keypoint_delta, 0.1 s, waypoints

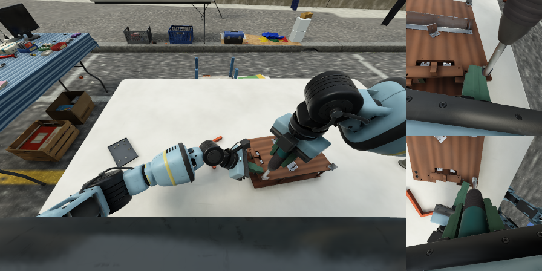R 222 369 212, -1 100 0, 50 0 -87, 33. L 208 506 235, 88 47 -8, -9 0 -100, 0. Base. Camera 607, 0 78 62, 100 0 0

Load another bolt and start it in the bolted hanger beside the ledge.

R499501499518500474486500529 L500500499499501497500501506 B500500500
